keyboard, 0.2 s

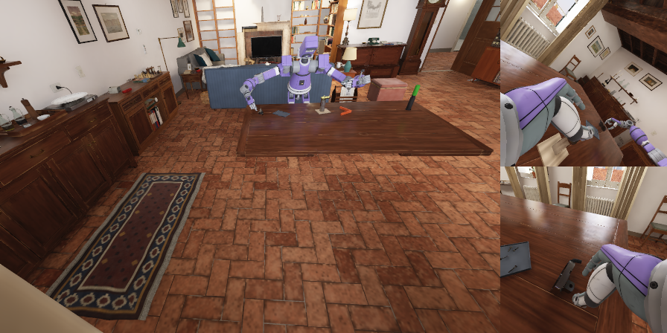R 17 758 1983, 45 89 2, 3 0 -100, 26, tips 15 18 125, 15 76 125, 7 43 74, -10 40 66. L 805 552 1960, -93 13 34, 35 2 94, 24, tips 15 -20 124, 15 -74 125, 6 -44 75, -10 -40 66. Base. Camera 1571, -3 59 81, 100 5 0

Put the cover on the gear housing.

R> d11 f10 s1 x1
